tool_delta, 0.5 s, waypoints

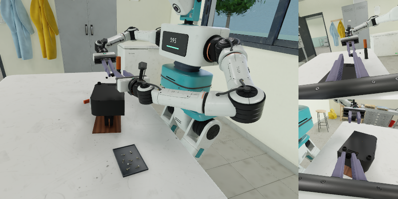R -192 287 954, 44 44 -79, -88 5 -47, 18. L -118 233 788, -48 0 88, 88 1 48, 30. Base. Camera 1257, 3 41 91, 100 -6 0

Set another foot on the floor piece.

R589507580501542496482 L500500500500501499500 B500500500
